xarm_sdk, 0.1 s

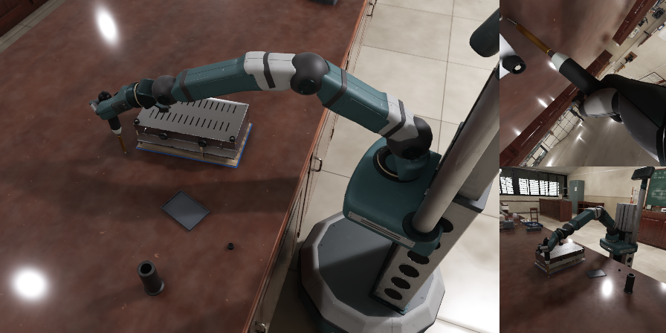R 842 348 184, 96 -20 -20, 16 97 -17, 0, tips 36 65 101, 20 36 72, 6 35 70. Base. Camera 13 847 944, 34 -53 -78, -84 -53 -1
arm.set_servo_cartesian([841.6, 348.4, 184.3, -139.9, 74.6, -150.5])
arm.set_gripper_position(0)
arm.move_thumb(36.3, 65.4, 101.4)
arm.move_index(19.7, 35.6, 71.5)
arm.move_middle(5.6, 35.3, 70.0)
base.move(0.0, 0.0, 0.0)

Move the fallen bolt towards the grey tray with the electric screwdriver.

arm.set_servo_cartesian([840.2, 348.9, 182.3, -140.8, 74.4, -151.3])
arm.move_thumb(33.2, 74.9, 95.4)
arm.move_index(21.8, 43.1, 53.5)
arm.move_middle(6.4, 45.2, 53.9)
base.move(0.1, 0.0, 0.0)
